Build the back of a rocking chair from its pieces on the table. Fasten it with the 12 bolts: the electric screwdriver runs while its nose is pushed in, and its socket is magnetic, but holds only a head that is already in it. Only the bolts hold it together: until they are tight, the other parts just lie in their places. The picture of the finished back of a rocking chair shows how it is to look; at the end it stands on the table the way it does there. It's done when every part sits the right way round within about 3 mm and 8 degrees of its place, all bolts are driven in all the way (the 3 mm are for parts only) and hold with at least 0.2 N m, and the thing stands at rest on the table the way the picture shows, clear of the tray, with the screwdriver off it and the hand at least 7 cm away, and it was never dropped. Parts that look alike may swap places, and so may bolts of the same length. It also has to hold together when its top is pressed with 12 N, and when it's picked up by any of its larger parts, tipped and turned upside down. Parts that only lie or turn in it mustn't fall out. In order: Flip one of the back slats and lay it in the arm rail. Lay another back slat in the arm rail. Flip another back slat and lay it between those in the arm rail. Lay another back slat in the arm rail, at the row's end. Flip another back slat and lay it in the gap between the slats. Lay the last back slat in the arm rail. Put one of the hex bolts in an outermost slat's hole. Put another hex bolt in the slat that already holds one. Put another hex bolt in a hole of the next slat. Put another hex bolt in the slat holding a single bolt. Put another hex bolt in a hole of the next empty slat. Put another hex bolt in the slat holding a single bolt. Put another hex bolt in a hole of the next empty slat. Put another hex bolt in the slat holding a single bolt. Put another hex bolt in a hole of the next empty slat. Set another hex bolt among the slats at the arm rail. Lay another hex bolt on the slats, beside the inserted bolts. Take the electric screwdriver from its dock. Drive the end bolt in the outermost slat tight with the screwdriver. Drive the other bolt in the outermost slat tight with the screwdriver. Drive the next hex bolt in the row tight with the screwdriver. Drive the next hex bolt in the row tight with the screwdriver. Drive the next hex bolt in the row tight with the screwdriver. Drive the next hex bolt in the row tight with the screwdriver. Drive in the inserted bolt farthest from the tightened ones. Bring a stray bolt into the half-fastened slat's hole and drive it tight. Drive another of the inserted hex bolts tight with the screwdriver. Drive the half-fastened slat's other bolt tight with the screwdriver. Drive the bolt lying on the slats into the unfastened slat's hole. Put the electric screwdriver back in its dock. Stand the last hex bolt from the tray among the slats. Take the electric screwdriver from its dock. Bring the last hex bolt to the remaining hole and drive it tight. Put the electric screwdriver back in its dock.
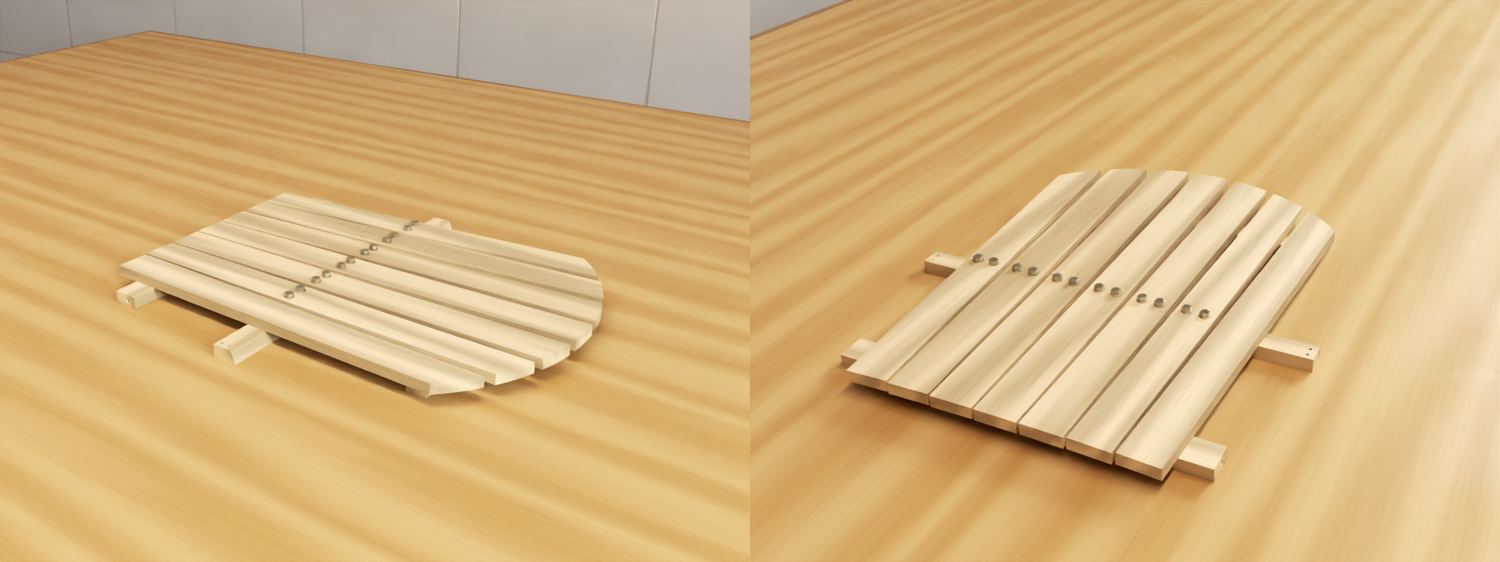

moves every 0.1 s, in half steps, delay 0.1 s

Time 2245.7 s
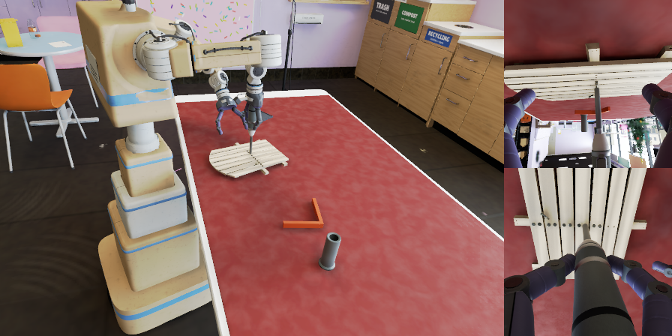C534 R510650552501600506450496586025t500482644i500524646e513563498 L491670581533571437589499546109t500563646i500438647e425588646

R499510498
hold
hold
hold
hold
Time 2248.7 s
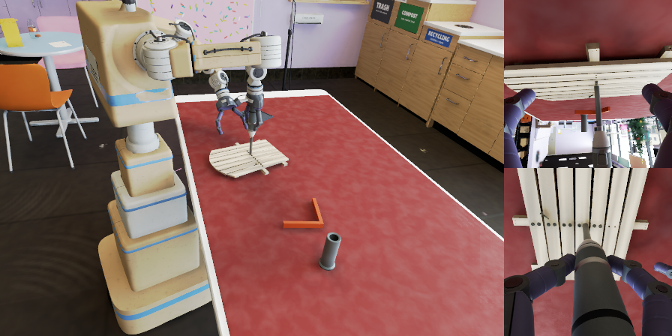C534 R510652552501600506449496586026t500482644i500524646e513564498 L491670581533571437589499546109t500563646i500438647e425588646

hold
hold
hold
hold
Re501576494
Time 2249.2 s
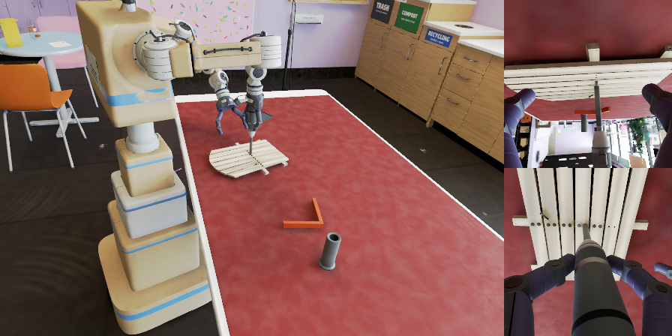C534 R510652552501600506449496586025t500482644i500524646e513564498 L491670581533571437589499546109t500563646i500438647e425588646

hold
Ri500460480
hold
hold
R497510497
hold
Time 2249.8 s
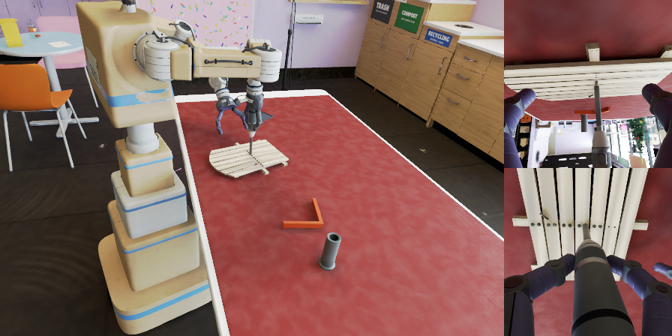C534 R510652552501600506450496586025t500482644i500524646e513573497 L491670581533571437589499546109t500563646i500438647e425589646

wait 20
R497508497
R497502497
R498498493501500502500e501492494
R503500488507500506500
R507502481513500507500e510496453
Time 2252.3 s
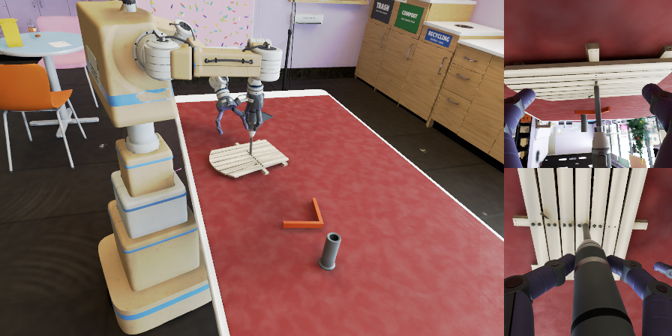C534 R511651552500600507450494586026t500482644i500524646e513572497 L491670581533570437589499546109t500563646i500438647e425588646

R509506473516500510500t500524489e511496439
R511506472518500511500
R515506473519502513500e506510429
R515508473521502514500
R511510472521500514500
